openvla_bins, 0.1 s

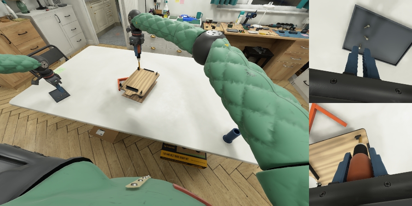R -120 -366 824, -4 64 76, 49 -66 57, 34. L -671 -92 802, -1 65 76, -85 -41 33, 11. Camera 603, 0 -65 -76

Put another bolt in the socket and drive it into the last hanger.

127 126 126 128 128 128 0 128 128 128 128 128 128 25
